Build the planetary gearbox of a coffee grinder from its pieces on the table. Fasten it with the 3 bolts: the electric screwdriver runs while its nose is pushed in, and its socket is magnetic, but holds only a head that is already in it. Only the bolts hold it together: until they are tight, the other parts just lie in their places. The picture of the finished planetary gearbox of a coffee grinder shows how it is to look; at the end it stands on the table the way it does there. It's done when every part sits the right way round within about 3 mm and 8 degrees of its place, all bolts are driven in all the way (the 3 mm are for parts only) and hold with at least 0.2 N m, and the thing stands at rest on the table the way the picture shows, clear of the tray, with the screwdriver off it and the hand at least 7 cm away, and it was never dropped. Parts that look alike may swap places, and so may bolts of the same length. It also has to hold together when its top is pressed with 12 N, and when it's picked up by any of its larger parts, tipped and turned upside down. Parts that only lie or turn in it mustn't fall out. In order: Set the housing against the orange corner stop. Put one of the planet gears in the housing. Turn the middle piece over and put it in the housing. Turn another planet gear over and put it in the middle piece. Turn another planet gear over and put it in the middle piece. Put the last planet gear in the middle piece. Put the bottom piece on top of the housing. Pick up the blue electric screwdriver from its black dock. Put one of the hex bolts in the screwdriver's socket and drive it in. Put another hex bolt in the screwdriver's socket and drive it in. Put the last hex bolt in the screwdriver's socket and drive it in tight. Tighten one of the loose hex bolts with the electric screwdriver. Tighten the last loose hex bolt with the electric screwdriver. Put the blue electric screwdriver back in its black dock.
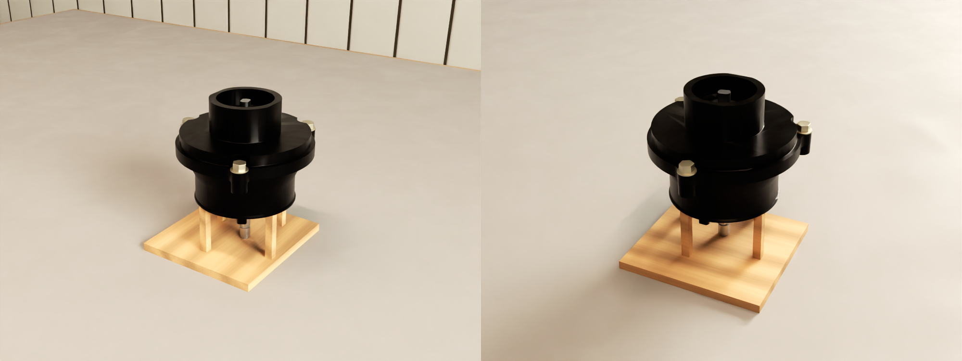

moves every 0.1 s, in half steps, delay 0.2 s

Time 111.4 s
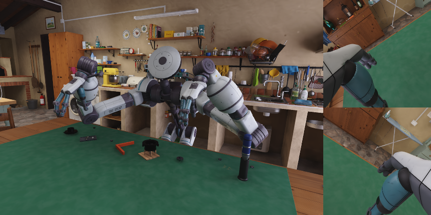C511 R389552474500600500453500412119t521487652i530630654m506630655e369581567 L531552453500600500547500588119t521514652i530370654m506370654e621581482

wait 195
R500494500 L500494500e504492502
R500482500 L500484500e508478504
R501470502 L501472502e511464507
R501460502 L502462503e511456507
R501452502e510460500 L501452502e509446508
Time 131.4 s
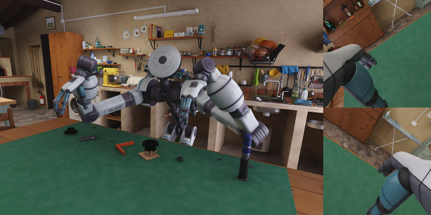C511 R389550474500600500453500412119t521487652i530630654m506630655e369579567 L530550453500600500547500588119t521514652i530370654m506370654e622579482

R501446502498500501500e512454499 L500446500498500501500e509440508
R500438500e511444501 L500438500e507434509
R500434500e512436503 L500432500e506428511
R500428500e514430505 L500426500e504422512
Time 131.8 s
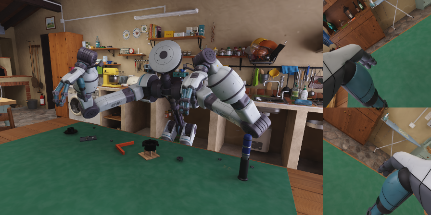C511 R389538474499600499453499412119t521487652i530630654m506630655e370570567 L531539454500600500547500588119t521514652i530370654m506370654e623568483

R500426500e518426507 L500426500e504422515
R500424500e522426508 L501424502e502422519
R500424500e527426512 L500426500e502424522
R501428502e529428515 L500428500e500426526
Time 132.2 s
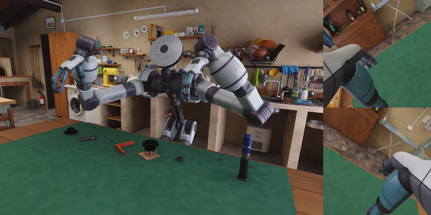C511 R389525474499600500453499412119t521487652i530630654m506630655e371556566 L531525454500600499547501588119t521514652i530370654m506370654e625551483

R501434502e533432520 L498434501e499432528
R500444500e536438523 L500442500e500440533
R499454498e540448525 L499454498e500450536
R499466498e541458527 L499466498e497460535
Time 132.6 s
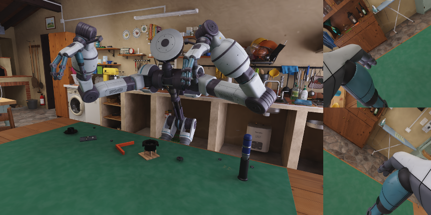C511 R390509474499600499453499412119t521487652i530630654m506630655e372542565 L531510454499600499547501588119t521514652i530370654m506370654e626535484

R499480498e542470528 L499476498e494474535
R499494498502500499500e541484524 L499488498502500499500e493486531
R499504498e538494519 L499502498e494498528
Re529498518 Le494502522
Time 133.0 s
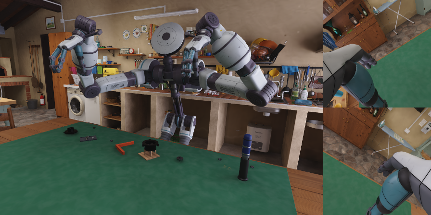C511 R389502474499600499453499412119t521487652i530630654m506630655e374534566 L531502454499600499547501588119t521514652i530370654m506370654e627525486

Re518496514
Le496500508
R500502500
hold
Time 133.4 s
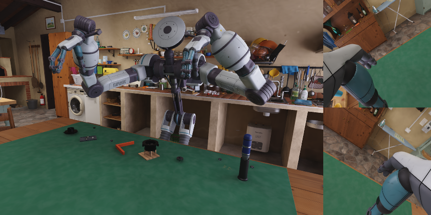C511 R389502474500600500453500412119t521487652i530630654m506630655e379533568 L531502453500600500547500588119t521514652i530370654m506370654e628524489

hold
hold
hold
hold
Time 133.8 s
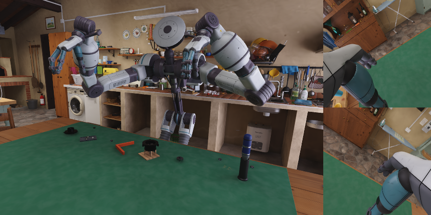C511 R389503473500600500453500412119t521487652i530630654m506630655e379533568 L531503453500600500547500588119t521514652i530370654m506370654e627525490

B497500500
B489499500
B477498500
B464496500
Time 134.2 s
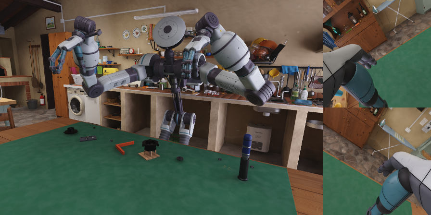C511 R389503474500600500453500412119t521487652i530630654m506630655e379533569 L531503454500600500547500588119t521514652i530370654m506370654e627525490

B453495499
B445495499
B439494499
B436494499
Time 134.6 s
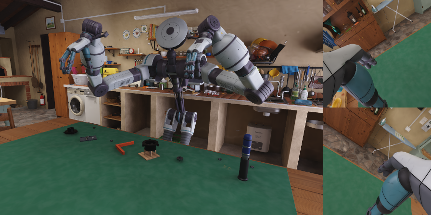C511 R395502489500600500452500412119t521487652i530630654m506630655e384533581 L537503469500600501547499588119t521514652i530370654m506370654e632525502

B435494499
B436494500
B440494500
B447494499
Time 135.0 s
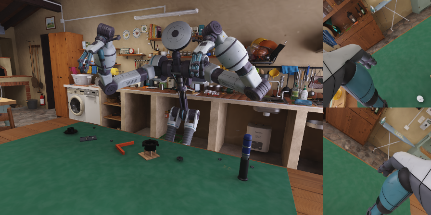C511 R406502515500600500452500412119t521487652i530630654m506630655e395533607 L547503495500600500548500588119t521514652i530370654m506370654e642525527

B455495499
B465497500
R497506492 L495504491 B477498500
B490499500
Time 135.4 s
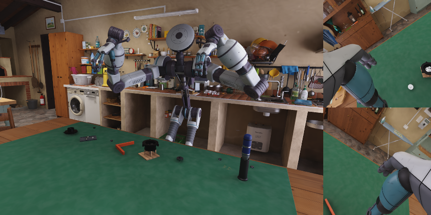C511 R414501535500600500452499412119t521487652i530630654m506630655e403533629 L555502514500600500548500588119t521514652i530370654m506370654e651525549

hold
hold
hold
hold
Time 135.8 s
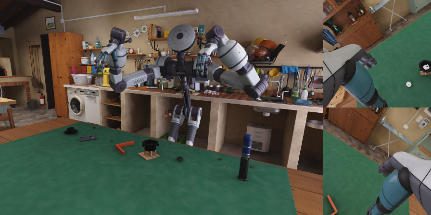C511 R416502540500600500452500412119t521487652i530630654m506630655e406533635 L557502519500600500548500588119t521514652i530370654m506370654e653525554

hold
hold
hold
hold
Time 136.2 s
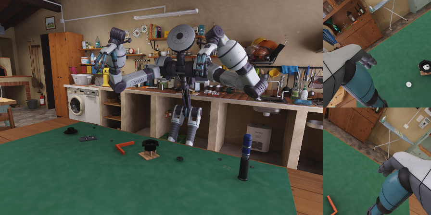C511 R416502540500600500452500412119t521487652i530630654m506630655e406533634 L557502519500600500548500588119t521514652i530370654m506370654e653525554

hold
hold
hold
hold
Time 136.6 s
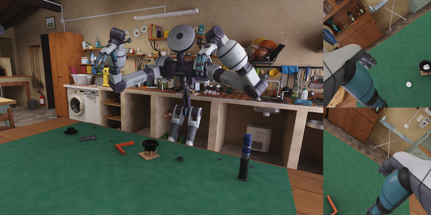C511 R415502539500600500452500412119t521487652i530630654m506630655e406533634 L557502518500600500548500588119t521514652i530370654m506370654e653525554

hold
hold
hold
hold
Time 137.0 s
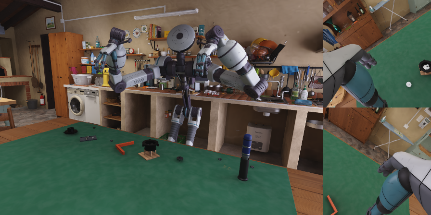C511 R416502540500600500452500412119t521487652i530630654m506630655e406533634 L557502519500600500548500588119t521514652i530370654m506370654e653525554

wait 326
Li498500500m500512500
Li495500500m500542491
Li493500499m501567464
Li494500499m502560445
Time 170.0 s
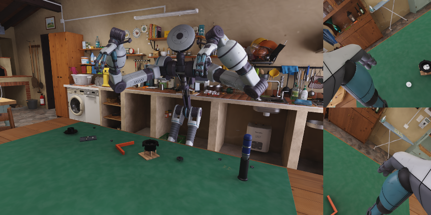C511 R416502540500600500452500412119t521487652i530630654m506630655e406533634 L557502519500600500548500588119t521514652i529370654m506376655e653525554

Lm501534453
Lm500510474
Lm501502489
hold
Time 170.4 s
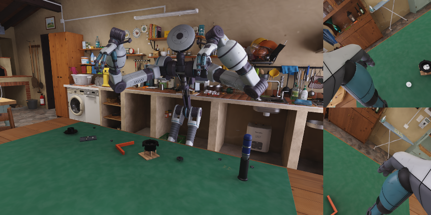C511 R416502540500600500452500412119t521487652i530630654m506630655e406533634 L557502519500600500548500588085t521514652i522371653m508445601e653525554

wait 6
Ri501500500
Ri502500500m501500500
Ri503500500m502500500
Rm503500500
hold
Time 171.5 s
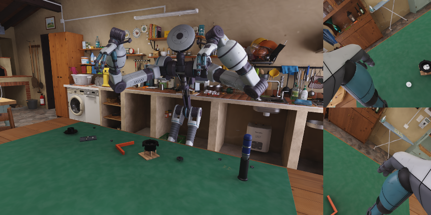C511 R416502540500600500452500412119t521486652i531629654m506630655e406533634 L557502519500600500548500588085t521514652i522371653m508445593e653525554

hold
Ri501500500
hold
hold
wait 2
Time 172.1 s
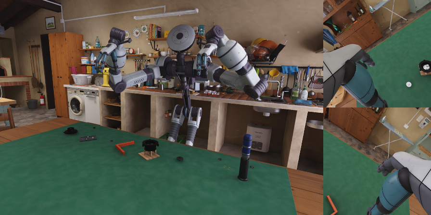C511 R416502540500600500452500412119t521486652i534629654m509630655e406533634 L557502519500600500548500588085t521514652i522371653m508445593e653525554

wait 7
R502504499t500502501i500497501m500498500 L502504499t500498501i499509502
R506512495t500501500m500499500e490496510 L504514495500502500500t500495501i499513502e523492513
R514526489500498500500t500509503i500493502m500495501e478490524 L508528491500504500500t500492501i500515501
R522546483500496500500t500519504i499490502m500490501e470486536 L515548486500506500500t500489501i500512500
R533566477t500501501i500500499m500498500e471492538 L518568481500508500500t500488501i500510500
R539584469499496498500i500504499 L522586473500510500500i500510498
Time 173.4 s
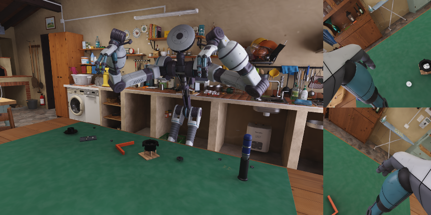C511 R417505538500600500453500412119t521488652i534626655m509629655e404532637 L558505518500600500549500587075t521510653i521383655m508445593e657524556

R545592463499494498500e511540507 L524596469498512501500t500495498i501511492
R546596462499494498500 L524598469500514503500t500494499i502511486
R544594466500494500500 L524594469500512503500t500491499i503510483
R544596466500494500500 L524598469500512500500t500491498i502509488
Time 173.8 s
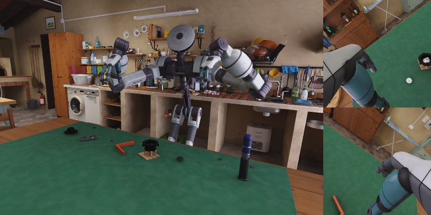C511 R423519534500600500455500411113t521492654i534626655m509626655e402535641 L561520513501600500554499584057t522498654i522395653m508446593e668529566

R543592464499494498500 L524600469500512500500t501490493i502509495
R540590464499494498500 L525602468498514501500t502489485i501510499
R540588467498494501500 L525600468498514501500t502489482i501505500
R544588468498494501500e525538496 L525598470498512501500t501490487i500505500
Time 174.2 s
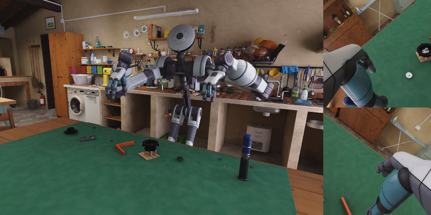C511 R434541525500600501460500408116t521490653i534626655m509626655e407545640 L567543506501600501563499578038t522487651i525411635m508446593e677530576

R545592467 L524594472498512501500t500491494i500503500
R544594466499496498500e541552491 L524594472500512500500t500491498
R546594464499494498500 L523598467500512500500t500493499
R546594464500494500500 L524602466498512501500t500497500
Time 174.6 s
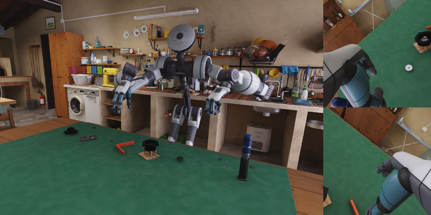C511 R443561517499600501463500407116t521490653i534626655m509626655e413554639 L572564499500600500570500571021t524473634i526418635m508446593e681533582

R544590466498494501500 L525600468498512501500t500498500
R541584471498494501500 L524598472500512500500t500498500
R534574476 L524596472500512500500t500500499i500502499m500500499
R524552482497498500500 L522596470498512501500t501497498i501505498m500500496
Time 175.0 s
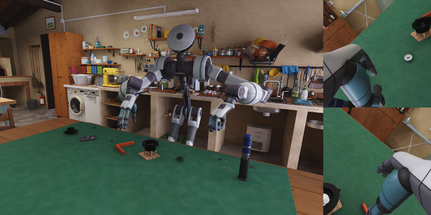C511 R453580510500600501467501406116t521490653i534626655m509626655e422563636 L577585492500600500577500564014t524467634i526419635m508446593e680540585

R516532488497498500500 L524596469497512500500t501494498i501508497
R508516494 L520588474499512498500t501494498m500500496
L516572478500510500500t500501502i499496502m500500503
L511554484500506500500t499503502m500500503
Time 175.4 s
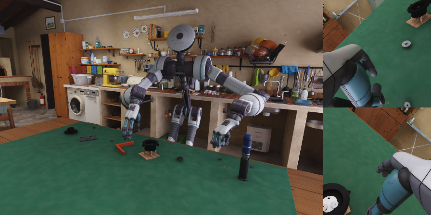C511 R458592505500600500469500405116t521490653i534626655m509626655e428568635 L582606486500600501582500557009t524464632i527423634m508446590e676549586

L508536491
L505516496499502498500m500500501
Lm500500501
hold
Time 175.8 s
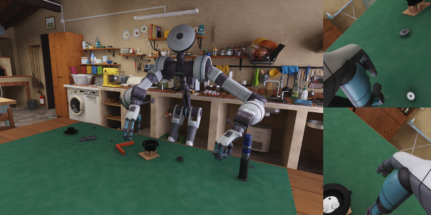C511 R459593505499600500470500405116t521490653i534626655m509626655e428568635 L585618482500600501585500553010t524464633i526420635m508446592e672555586

hold
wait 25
R503500500
R511502504
R525504509
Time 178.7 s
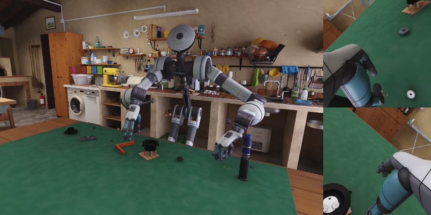C511 R459593505500600500470500405116t521490653i534626655m509626655e428568635 L585619482500600500585500552011t524464633i526419636m508446593e672556585

R548510516
R568512523e517516499
R581518526500498500500
R580520524
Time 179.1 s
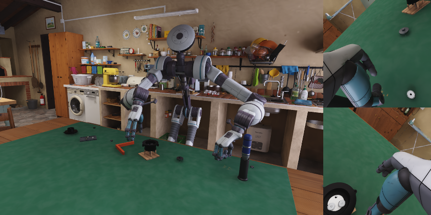C511 R464594507500600500469500405116t521490653i534626655m509626655e429570635 L585619482500600500585500552011t524464633i526419636m508446593e672556585

R568526518
R548526513
R526526510
R508516504
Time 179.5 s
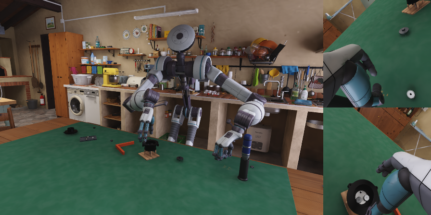C511 R480598512499600499470499405116t521490653i534626655m509626655e435575635 L585619482500600500585500552011t524464633i526419636m508446593e672556585

R500508500
hold
hold
hold
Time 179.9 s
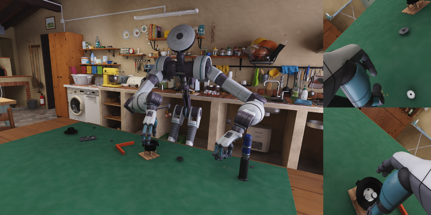C511 R483602513500600500470499405116t521490653i534626655m509626655e437577636 L585619482500600500585500552011t524464633i526419636m508446593e672556585

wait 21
R500504500
R500510500
R500516500
R500520500t500504500i500497500m500498500
